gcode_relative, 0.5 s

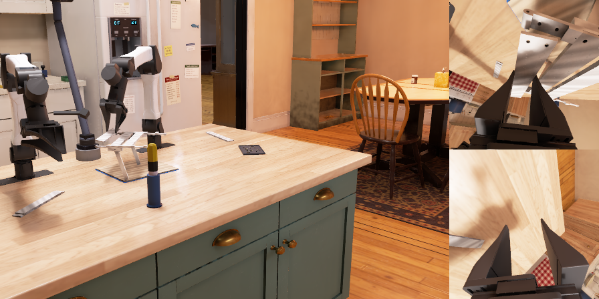R 511 -381 187, 56 -17 -81, 80 -17 58, 52. L 226 -26 158, 25 -47 -85, 76 64 -14, 30. Camera 1772 -1031 548, -67 70 -25, 72 69 0

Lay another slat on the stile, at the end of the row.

T2 G91 G1 X-1.2 Y4.1 Z-12.5 A0.1 B0.0 C-0.1 S19.8
